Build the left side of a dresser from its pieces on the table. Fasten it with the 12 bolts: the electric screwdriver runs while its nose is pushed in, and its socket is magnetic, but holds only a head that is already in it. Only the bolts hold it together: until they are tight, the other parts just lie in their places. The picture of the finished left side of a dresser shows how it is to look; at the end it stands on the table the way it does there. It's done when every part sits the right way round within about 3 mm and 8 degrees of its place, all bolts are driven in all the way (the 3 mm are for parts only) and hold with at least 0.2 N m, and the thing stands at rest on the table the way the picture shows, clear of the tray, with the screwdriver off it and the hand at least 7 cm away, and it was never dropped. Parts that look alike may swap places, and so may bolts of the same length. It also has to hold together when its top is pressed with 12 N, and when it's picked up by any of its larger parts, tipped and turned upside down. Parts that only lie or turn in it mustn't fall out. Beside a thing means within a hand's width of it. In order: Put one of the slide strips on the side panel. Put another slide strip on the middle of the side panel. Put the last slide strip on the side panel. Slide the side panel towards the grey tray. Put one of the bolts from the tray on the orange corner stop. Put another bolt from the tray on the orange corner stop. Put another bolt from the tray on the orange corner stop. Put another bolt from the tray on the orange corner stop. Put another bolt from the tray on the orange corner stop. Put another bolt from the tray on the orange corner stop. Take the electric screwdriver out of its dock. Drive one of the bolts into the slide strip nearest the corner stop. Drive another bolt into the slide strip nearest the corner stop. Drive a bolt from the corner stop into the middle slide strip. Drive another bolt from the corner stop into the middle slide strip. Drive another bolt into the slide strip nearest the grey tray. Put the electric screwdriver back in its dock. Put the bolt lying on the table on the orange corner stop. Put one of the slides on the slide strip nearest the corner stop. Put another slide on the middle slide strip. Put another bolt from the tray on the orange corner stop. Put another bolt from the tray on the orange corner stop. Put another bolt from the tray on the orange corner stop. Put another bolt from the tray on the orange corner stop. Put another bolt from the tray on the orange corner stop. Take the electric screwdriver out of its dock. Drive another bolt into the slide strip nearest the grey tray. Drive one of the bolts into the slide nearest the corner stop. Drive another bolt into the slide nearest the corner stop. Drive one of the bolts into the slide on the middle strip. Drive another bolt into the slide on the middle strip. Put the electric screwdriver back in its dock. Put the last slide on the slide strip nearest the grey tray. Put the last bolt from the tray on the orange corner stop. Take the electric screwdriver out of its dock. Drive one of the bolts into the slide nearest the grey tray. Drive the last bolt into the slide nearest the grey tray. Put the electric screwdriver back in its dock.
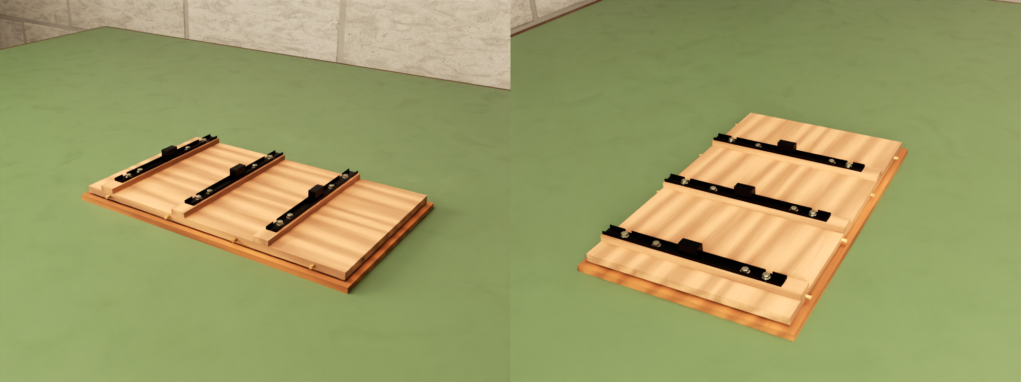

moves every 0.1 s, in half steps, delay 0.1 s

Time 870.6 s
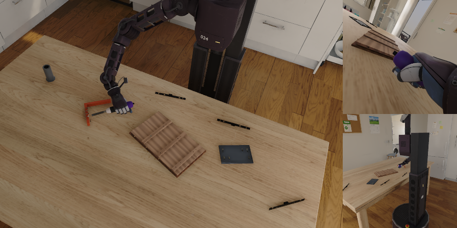C552 R465802482535589472532461413000t531554586i516529563m505527562r493523558l482527550e464731556

hold
Rm500512486
hold
Rr498512488
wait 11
R502490500
R502476500m500512485r499512488
R500460494498504496500
R500444480495514484500l501508492
R499432464488524469500
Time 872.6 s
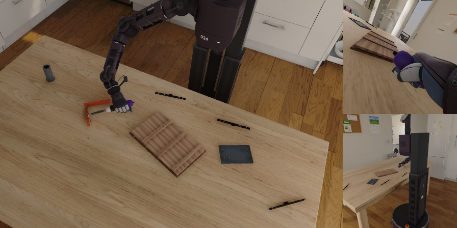C552 R465799482536589472531460413000t531554586i516529563m505527562r493523558l481527550e462728558

R492424453483534455500
R480418446480540446500
R470416446480542442500
R458418451480542442500r499513489
R447420458478544442500
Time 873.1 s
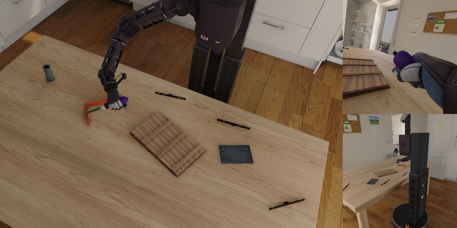C552 R462780470554567449489446417000t531554586i516529563m504527562r493523558l482527550e463729559

R436424465478544444500
R430428473480542444500
R424434476480542444500e516524497
R417438482480542444500
R417448490482542446500
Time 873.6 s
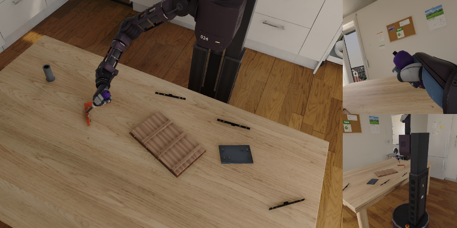C552 R446761461555528421438451439000t531555586i516529563m505527562r493524558l482527550e466733559

R418456498484538451500
R423468504485534457500
R431476507487530461500
R443488506490526467500
R456502505492520475500
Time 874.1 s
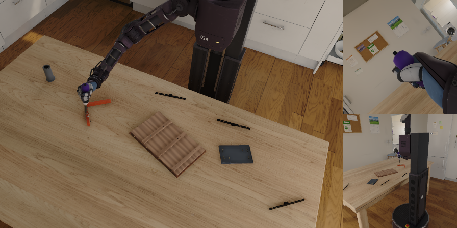C552 R425750460534497406408477467000t531555586i516529563m505527562r493524558l481527550e469737558

R472514502495514484500
R488520499
R500520498i502509479r498512488
hold
hold
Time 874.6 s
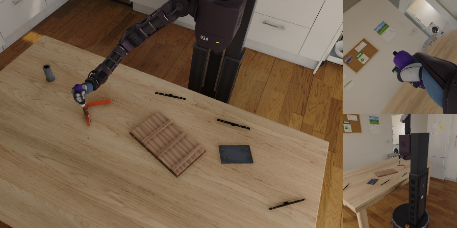C552 R418753460524489403403488478000t531555586i516529563m505527562r493524558l481527550e471740554

hold
Rr499512488
hold
hold
Rl501509493
hold
Ri501509479
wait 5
R502498500
R502502500
R504504500
R504506500
